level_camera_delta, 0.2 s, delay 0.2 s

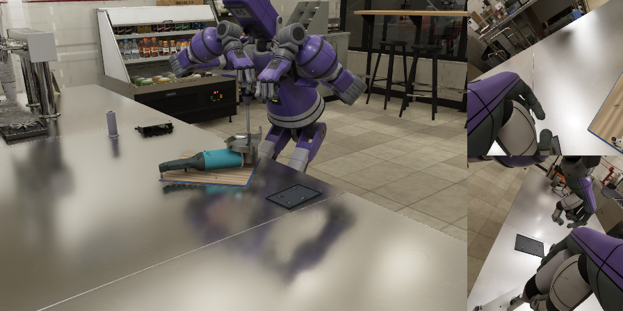R 40 302 1487, 5 100 -5, 35 -6 -94, 29, tips 16 23 124, 24 67 126, 6 68 125, -10 43 55. L 98 312 1304, 0 100 1, 63 0 77, 7, tips 17 -31 107, 18 -63 108, 6 -43 74, -10 -40 66. Base. Camera 572, -1 34 94, 100 2 0

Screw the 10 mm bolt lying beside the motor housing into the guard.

R453471529500500500485t503530490i498484495m500486494r500500500 L500500501500500500501t500500500i500501500m500500500r500500500 B500500500
